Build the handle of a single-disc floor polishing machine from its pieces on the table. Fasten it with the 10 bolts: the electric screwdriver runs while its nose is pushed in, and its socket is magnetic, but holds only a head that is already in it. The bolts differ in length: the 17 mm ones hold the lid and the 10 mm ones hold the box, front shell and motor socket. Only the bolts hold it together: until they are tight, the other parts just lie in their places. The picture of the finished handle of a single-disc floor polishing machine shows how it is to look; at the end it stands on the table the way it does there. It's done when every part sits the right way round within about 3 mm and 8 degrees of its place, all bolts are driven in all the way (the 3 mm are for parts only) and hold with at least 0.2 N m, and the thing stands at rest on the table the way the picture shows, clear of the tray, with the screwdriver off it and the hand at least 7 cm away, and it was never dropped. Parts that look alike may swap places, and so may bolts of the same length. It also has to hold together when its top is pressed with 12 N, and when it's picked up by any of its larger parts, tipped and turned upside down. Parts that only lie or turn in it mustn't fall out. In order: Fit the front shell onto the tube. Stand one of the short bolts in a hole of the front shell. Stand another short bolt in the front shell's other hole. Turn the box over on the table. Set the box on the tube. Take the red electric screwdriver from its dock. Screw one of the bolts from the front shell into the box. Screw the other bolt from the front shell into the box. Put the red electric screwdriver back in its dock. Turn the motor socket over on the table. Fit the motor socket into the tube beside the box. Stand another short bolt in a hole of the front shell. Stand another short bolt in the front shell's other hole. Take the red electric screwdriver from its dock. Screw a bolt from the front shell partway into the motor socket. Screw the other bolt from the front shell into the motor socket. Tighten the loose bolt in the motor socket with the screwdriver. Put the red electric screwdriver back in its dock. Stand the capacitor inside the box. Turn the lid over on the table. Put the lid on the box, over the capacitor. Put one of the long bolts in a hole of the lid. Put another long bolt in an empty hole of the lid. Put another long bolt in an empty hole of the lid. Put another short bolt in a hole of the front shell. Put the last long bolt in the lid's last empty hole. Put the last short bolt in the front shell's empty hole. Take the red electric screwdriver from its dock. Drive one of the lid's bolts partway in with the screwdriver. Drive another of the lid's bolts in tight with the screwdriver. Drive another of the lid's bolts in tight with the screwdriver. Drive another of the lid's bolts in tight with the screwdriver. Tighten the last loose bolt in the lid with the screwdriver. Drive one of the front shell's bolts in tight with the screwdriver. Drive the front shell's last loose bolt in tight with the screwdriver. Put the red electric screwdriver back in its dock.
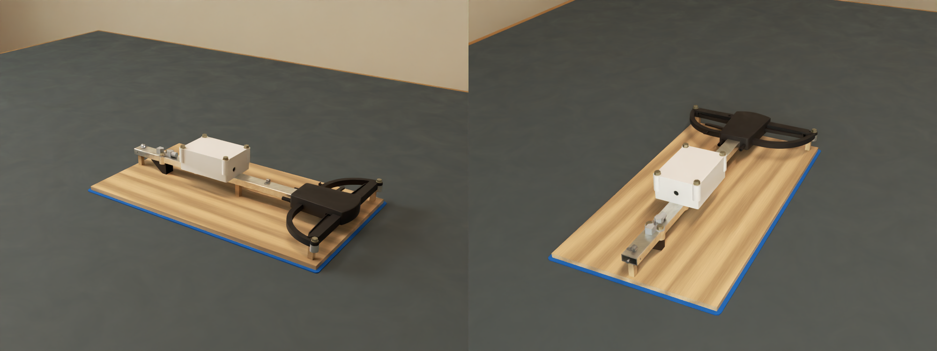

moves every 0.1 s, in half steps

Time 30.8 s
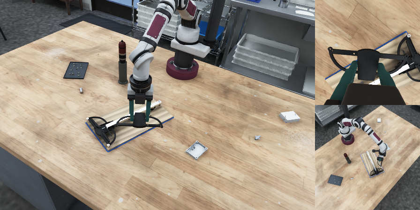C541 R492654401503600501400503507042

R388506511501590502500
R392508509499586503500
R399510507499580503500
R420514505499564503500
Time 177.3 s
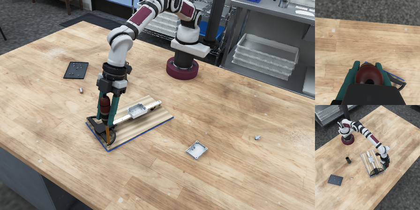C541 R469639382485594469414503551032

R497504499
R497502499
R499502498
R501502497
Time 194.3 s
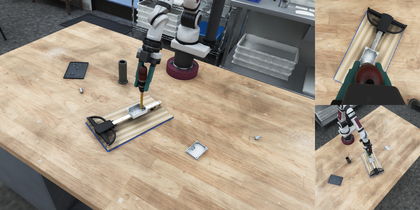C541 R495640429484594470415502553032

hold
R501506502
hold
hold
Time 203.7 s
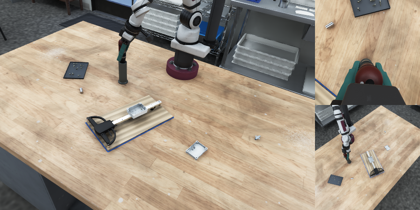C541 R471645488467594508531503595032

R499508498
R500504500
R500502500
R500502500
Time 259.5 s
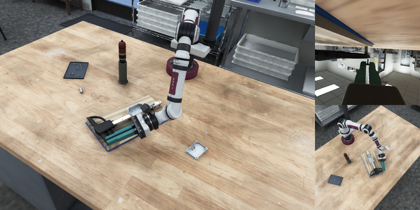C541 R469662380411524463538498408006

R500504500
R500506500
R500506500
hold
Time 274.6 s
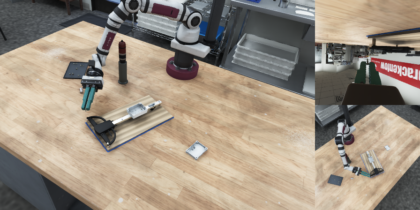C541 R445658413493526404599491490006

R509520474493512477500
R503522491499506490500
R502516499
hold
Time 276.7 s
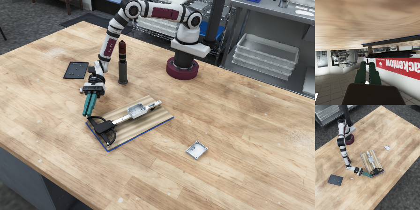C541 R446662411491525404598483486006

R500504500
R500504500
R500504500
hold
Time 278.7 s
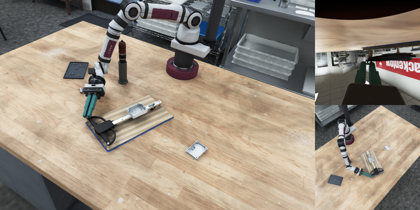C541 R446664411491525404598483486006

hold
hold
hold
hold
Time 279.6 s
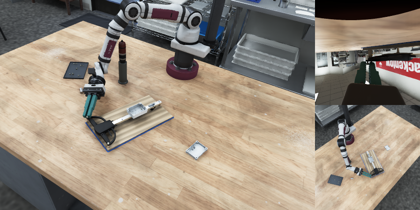C541 R446664411491525404598483486006

hold
hold
hold
hold
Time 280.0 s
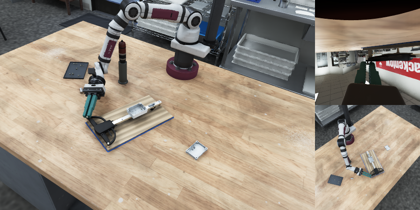C541 R446664411491525404598483486006

hold
hold
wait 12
R499500498500500500514
R499500498500500500509
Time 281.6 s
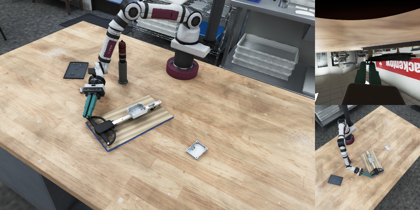C541 R446664411491525404598483486006

hold
hold
R500498500
R501496502
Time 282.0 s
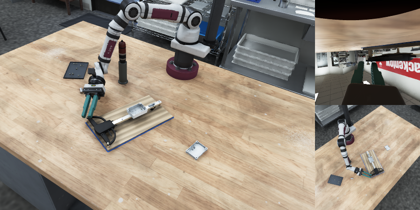C541 R446664411491525404598483486015

R501492502
R500488500
R498484501
R500482500
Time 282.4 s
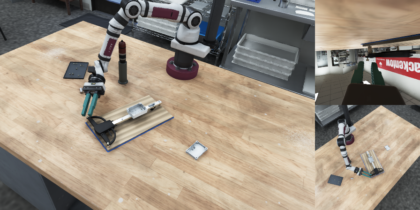C541 R446662411491525404598483486015

R501478502500498500540
R500472500498498501540
R504460505499496503540
R506440513502492508527
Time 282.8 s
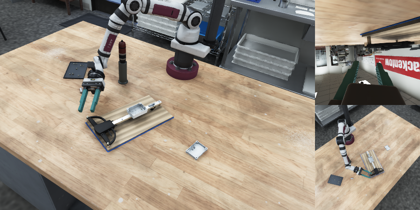C541 R446655412492525403598484488043

R510422524505486515500
R515408535505478523500
R518402544505470530500
R520400550507466536500
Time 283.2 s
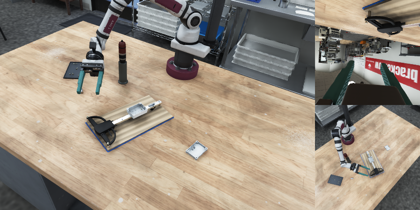C541 R450637419501528404600500501056

R522402556508464537500
R525404559508462539500
R528408562509458541500
R530410566510456543500
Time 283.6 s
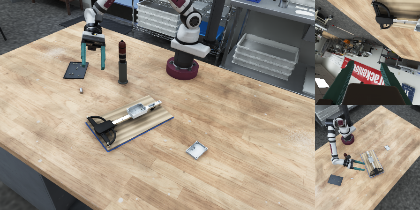C541 R455618432516537408592527527056

R529416571511452547500
R530420574512450551500
R533430582514446556500
R536444591515442560500
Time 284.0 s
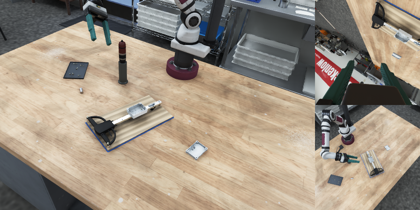C541 R461602448528553420563553557056

R537460597516438562500
R538478599516436564500
R540500599516436564500
R541522600517436566500
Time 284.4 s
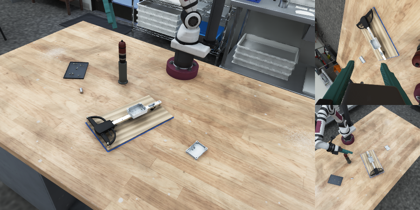C541 R469598469528574440504562578056

R539542597518438563500
R536556593519440559500
R534568588518444555500
R532576580515450552500
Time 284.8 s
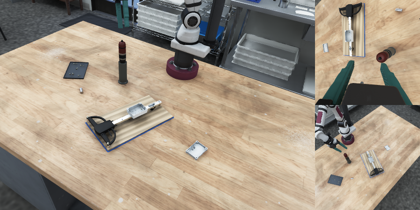C541 R475609489513589457448543574056

R528584573514454550500
R523590566515456546500
R518594551515462541500
R512596530511468534500
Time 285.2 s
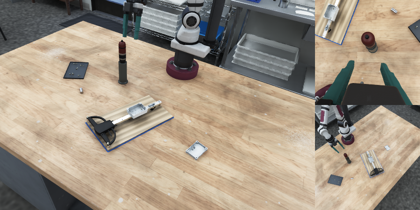C541 R479627502494594465418515555056

R502580506508478525500
R488550481506488513500
R481526468
R483512472
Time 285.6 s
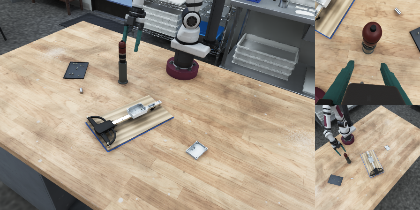C541 R477639500487594468411504546056

R488506483501500502500
R493502492
R499500496
hold
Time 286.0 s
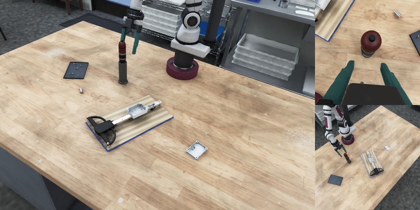C541 R476640497486594468411503546056

hold
hold
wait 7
R497502497
R493504492
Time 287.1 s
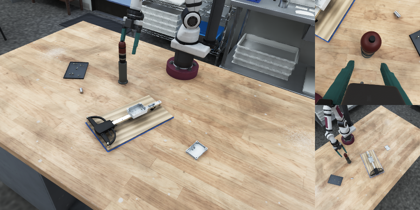C541 R475640497486594468411503546056

R491508484
R488514476
R487516473
R486516471
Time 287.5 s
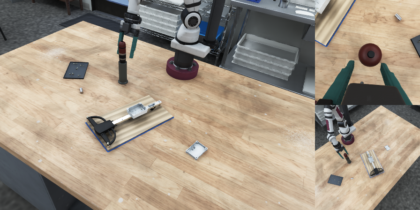C541 R473643492487594468411503546056

R485516471
R485516473
R489512480
R494506487
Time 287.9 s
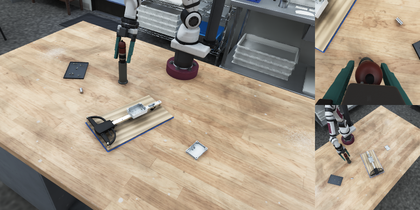C541 R470646487487594468411503546056

R496502493
hold
R500500500
R500500500500500500460
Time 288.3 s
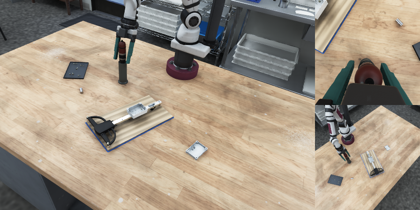C541 R470646486486594468411503546056

R500500500500500500460
R500500500500500500460
R500500500500500500460
R500500500500500500464
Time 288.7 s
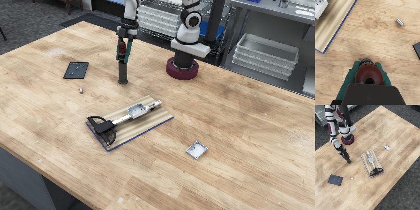C541 R470646486487594468411503546032

hold
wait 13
R498498501
R498490501
R498480501
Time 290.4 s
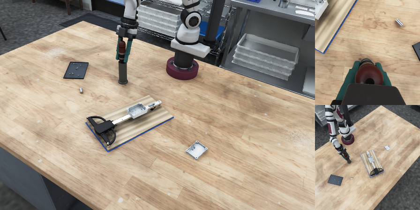C541 R470645486486594468411503546032

R500468500
R500458500
R500450500
R502446499
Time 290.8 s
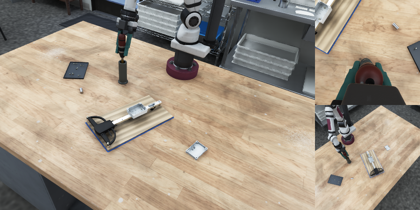C541 R470636487486594468411503546032

R501440497
R499434498
R498426501
R498426501
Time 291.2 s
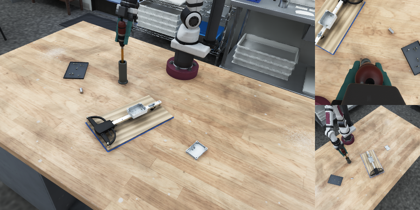C541 R470622487486594468411502546032

R497444499
R496464489
R489476466500504500500
R479482442500506500500
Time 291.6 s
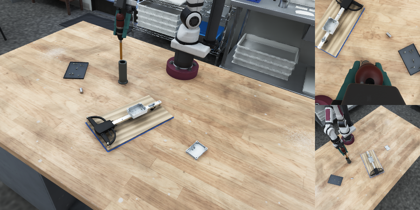C541 R468614482486594469412502548032

R469488417498508501500
R463492403496510501500
R460500395496512501500
R461506393498510501500
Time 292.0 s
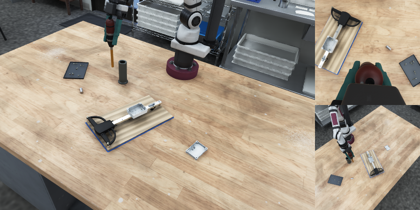C541 R461614462484594471416503554032

R461512393498510501500
R460516395496510501500
R459522398497510503500
R461526397497510503500
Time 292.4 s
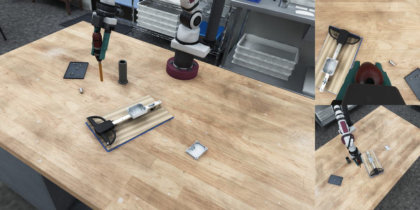C541 R453618440482594473420502560032

R461534397496512501500
R461538399496510501500
R464540409497508503500
R471540421497508503500
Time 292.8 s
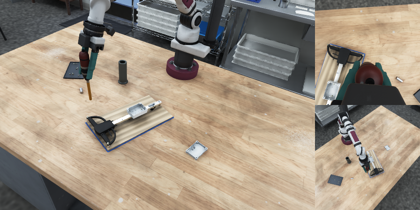C541 R445626421479594473425502566032

R479540440496506501500
R484536457498504501500
R491530478
R495522491
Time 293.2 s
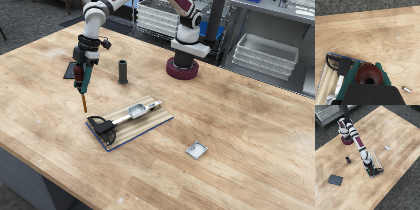C541 R443634413479594473426502568032

hold
R500502500
hold
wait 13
R503504501
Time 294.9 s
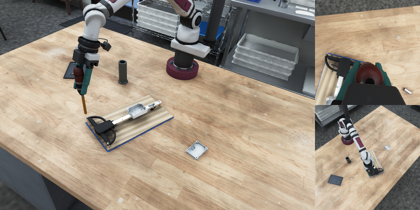C541 R443635413479594473426503568032

R508508504
R508510504
R505510503
R503510501
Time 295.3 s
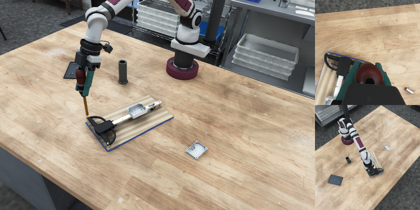C541 R444637414479594473426503568032

R500508500
R500506500
R500506500
R502506499
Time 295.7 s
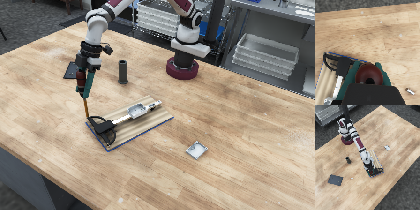C541 R444639414478594473426503568032

hold
R502504499
hold
R501506502
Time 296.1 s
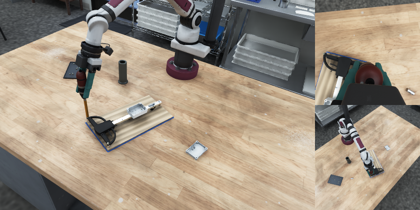C541 R444639413478594473426502568032

R501506502
R500506500
hold
hold
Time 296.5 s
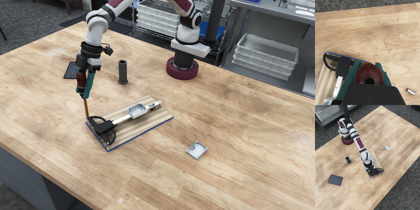C541 R444639413478594473426502568032

hold
hold
hold
R502504499
